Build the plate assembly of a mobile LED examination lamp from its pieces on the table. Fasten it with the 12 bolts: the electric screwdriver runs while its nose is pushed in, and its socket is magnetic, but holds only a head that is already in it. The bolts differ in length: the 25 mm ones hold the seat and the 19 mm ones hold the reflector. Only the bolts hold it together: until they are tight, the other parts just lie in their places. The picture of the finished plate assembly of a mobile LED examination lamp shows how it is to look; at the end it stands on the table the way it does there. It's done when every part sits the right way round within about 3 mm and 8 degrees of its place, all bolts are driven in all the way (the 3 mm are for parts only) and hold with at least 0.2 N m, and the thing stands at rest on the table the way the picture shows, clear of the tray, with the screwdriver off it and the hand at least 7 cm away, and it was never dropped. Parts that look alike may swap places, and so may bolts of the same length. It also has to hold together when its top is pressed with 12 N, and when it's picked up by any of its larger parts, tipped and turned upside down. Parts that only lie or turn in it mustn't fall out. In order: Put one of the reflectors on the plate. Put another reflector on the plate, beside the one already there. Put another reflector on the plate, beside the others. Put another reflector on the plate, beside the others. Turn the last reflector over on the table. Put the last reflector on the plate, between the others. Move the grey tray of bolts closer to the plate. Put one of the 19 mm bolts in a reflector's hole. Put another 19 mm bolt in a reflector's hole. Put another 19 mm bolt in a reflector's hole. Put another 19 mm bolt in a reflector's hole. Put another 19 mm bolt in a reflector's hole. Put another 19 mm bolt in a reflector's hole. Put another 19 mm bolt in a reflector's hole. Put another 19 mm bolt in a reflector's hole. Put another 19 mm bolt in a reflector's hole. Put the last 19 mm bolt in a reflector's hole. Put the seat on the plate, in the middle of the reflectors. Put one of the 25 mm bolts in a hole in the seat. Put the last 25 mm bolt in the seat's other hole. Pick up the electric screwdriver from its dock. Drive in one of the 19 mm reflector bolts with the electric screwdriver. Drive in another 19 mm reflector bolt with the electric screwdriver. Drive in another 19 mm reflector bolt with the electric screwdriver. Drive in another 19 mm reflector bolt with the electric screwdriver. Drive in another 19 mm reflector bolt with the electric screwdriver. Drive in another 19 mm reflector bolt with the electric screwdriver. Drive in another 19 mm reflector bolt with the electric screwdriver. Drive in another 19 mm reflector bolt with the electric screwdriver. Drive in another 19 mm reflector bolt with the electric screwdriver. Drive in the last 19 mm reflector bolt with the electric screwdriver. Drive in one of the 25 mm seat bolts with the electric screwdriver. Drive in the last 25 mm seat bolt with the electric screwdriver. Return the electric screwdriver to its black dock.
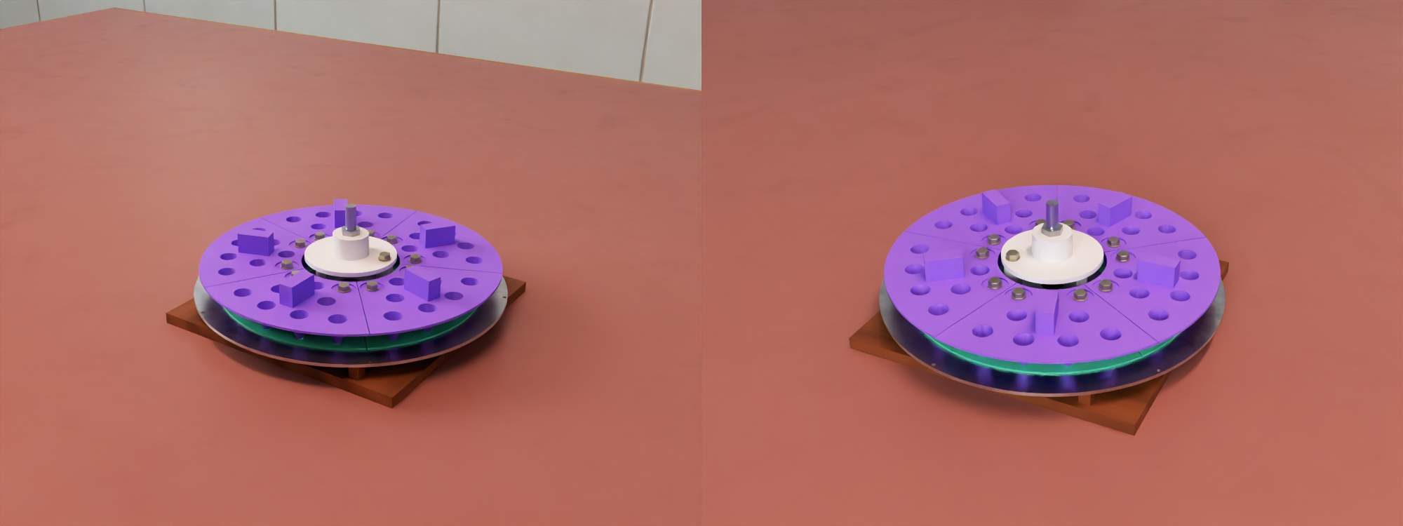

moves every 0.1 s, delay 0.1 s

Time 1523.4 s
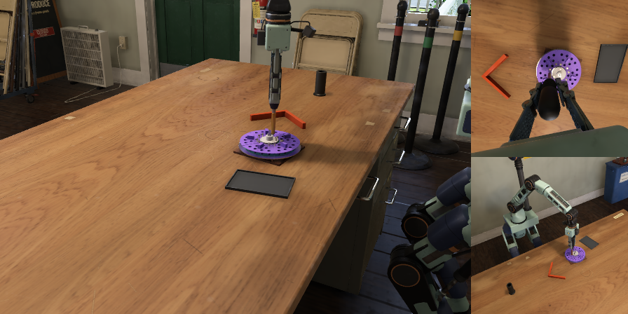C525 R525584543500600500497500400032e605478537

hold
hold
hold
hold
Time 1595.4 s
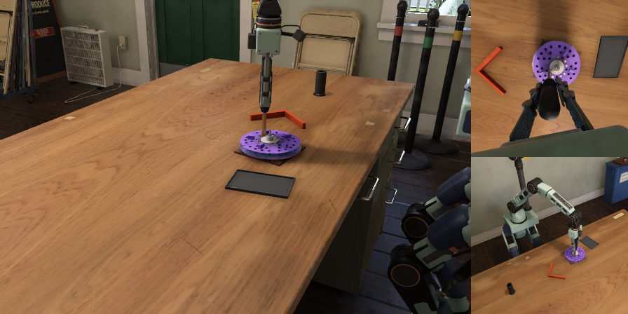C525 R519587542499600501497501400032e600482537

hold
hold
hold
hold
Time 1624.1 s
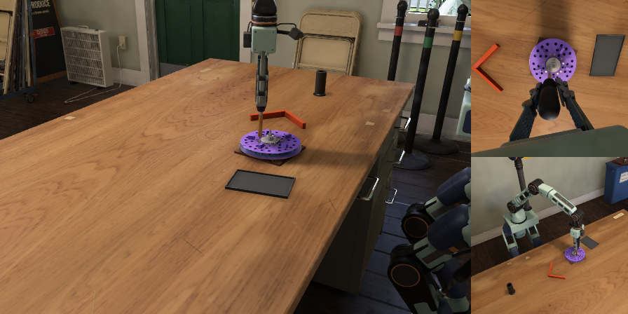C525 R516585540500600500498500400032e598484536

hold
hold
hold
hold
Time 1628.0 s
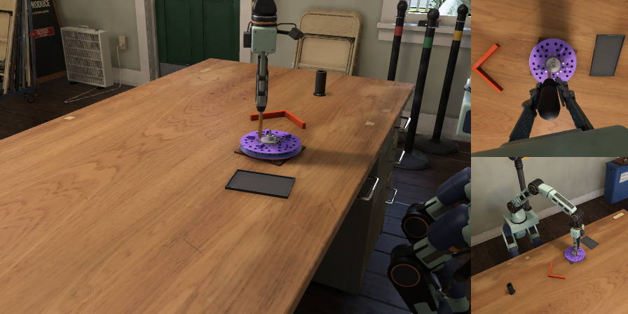C525 R516585540500600500498500400032e598484536

hold
hold
hold
hold
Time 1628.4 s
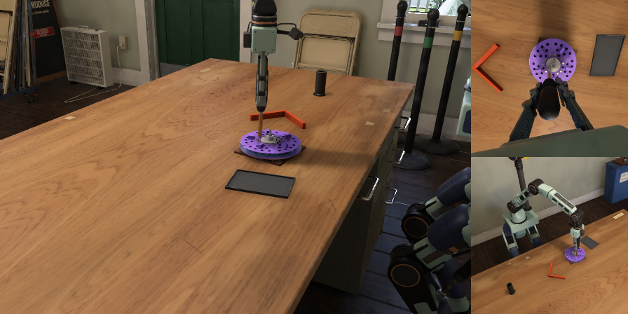C525 R516585540500600500498500400032e598484536

hold
hold
hold
hold
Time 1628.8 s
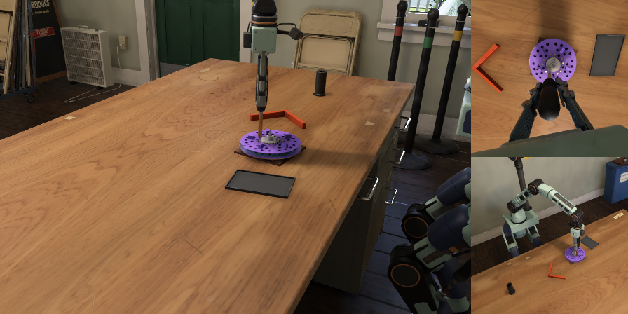C525 R516585540500600500498500400032e598484536

hold
hold
hold
hold
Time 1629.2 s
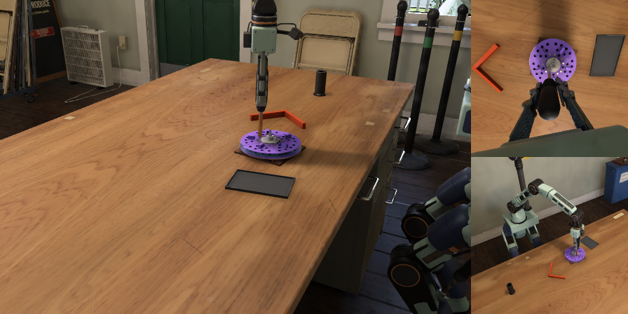C525 R516585540500600500498500400032e598484536

hold
hold
hold
hold
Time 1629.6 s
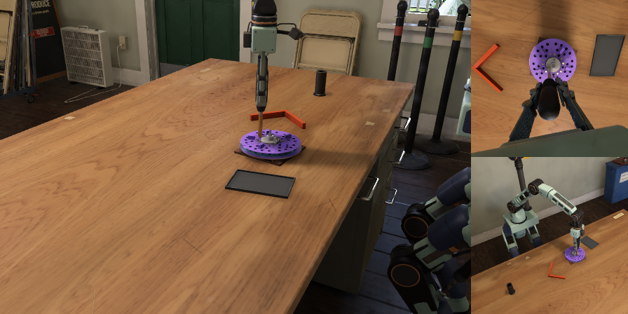C525 R516585540500600500498500400032e598484536

hold
hold
hold
hold
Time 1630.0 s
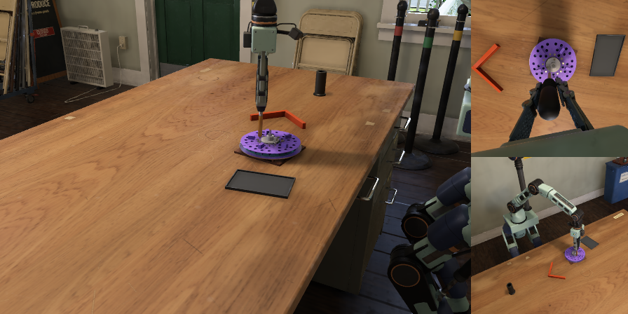C525 R516585540500600500498500400032e598484536

hold
hold
hold
hold
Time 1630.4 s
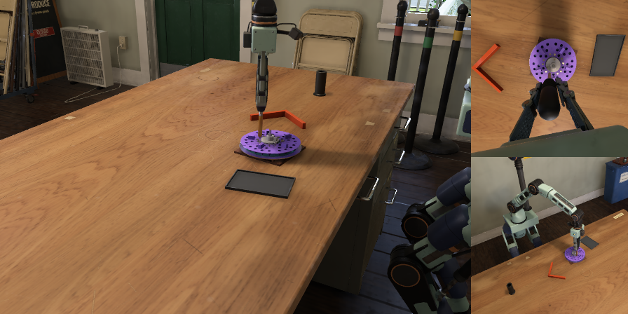C525 R516585540500600500498500400032e598484536

hold
hold
hold
hold
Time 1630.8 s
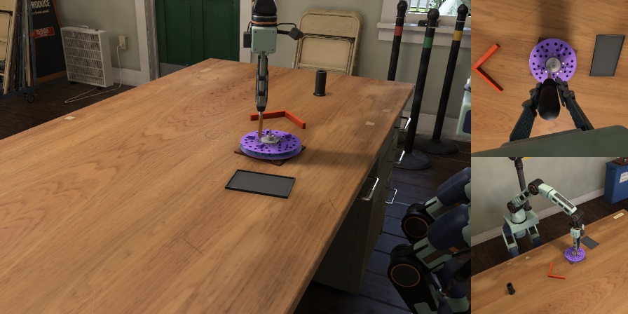C525 R516585540500600500498500400032e598484536

hold
hold
hold
hold
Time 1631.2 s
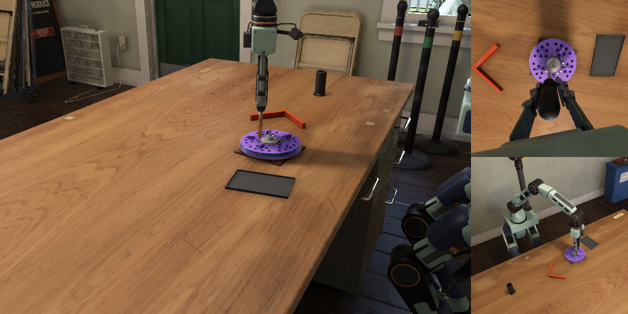C525 R516585540500600500498500400032e598484536

hold
hold
R501503500
R501504501
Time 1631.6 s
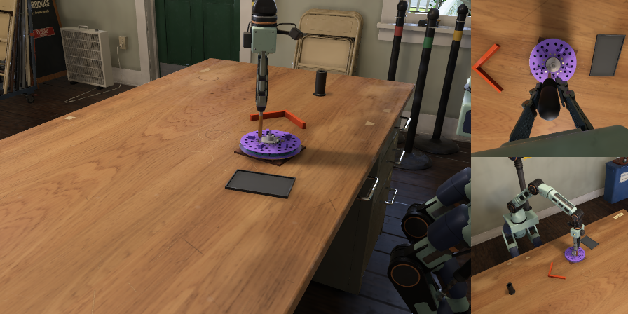C525 R516585540500600500498500400032e598484536

R501505501
hold
hold
R500504500
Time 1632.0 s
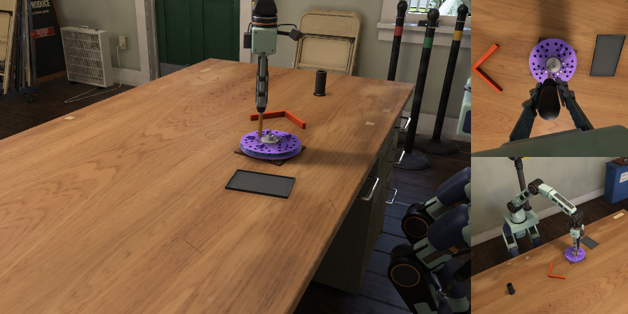C525 R516586540499600500498500400032e598484536

hold
hold
hold
hold
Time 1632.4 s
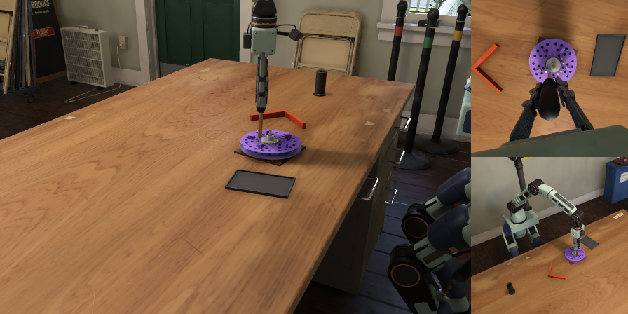C525 R516586540500600500498500400032e598484536

hold
R500504500
hold
R501504500
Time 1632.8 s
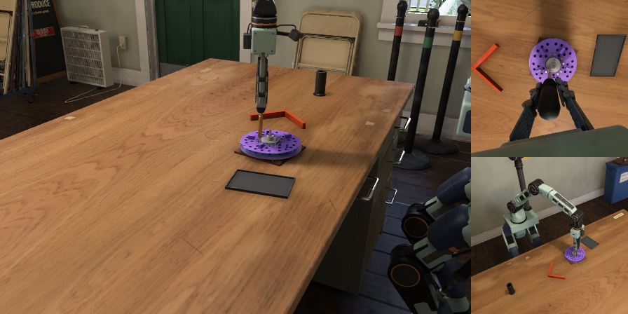C525 R516586540500600500498500400032e598485536

R501504500
hold
R500504501
R500505501
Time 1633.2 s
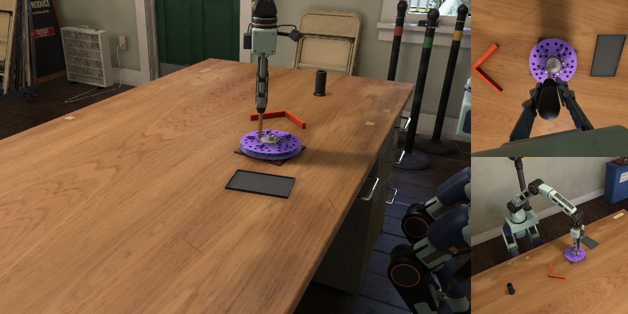C525 R516586540500600500498500400032e598484536

hold
hold
R501504500
hold
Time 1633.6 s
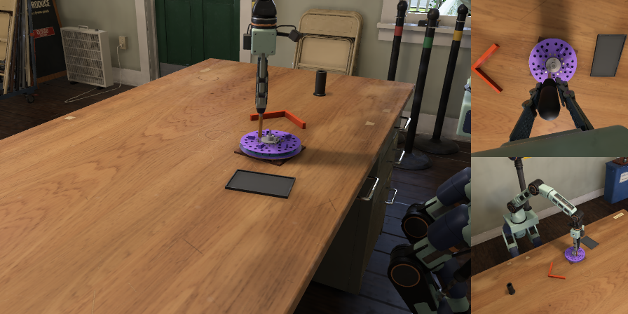C525 R516587540500600500498500400032e598485536

hold
hold
hold
hold
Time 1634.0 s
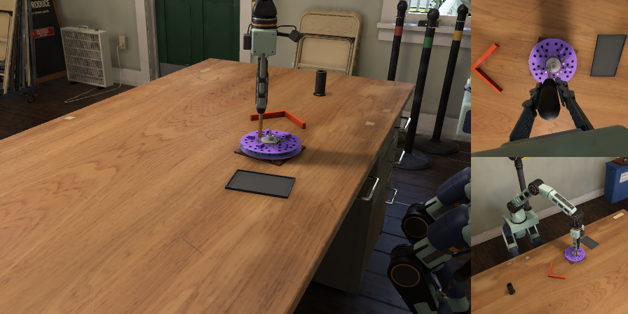C525 R516587540499600500498500400032e598484536

hold
hold
R500504500
hold
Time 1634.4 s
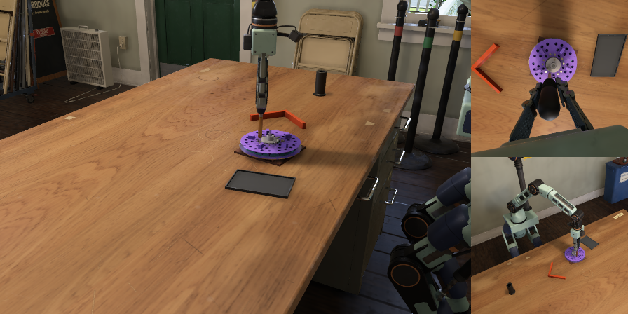C525 R516587540500600500498500400032e598485536

hold
hold
hold
hold
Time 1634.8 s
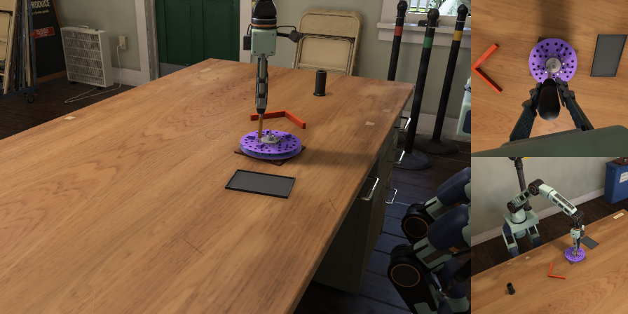C525 R516587540500600500498500400032e598485536

R501504501
hold
hold
hold
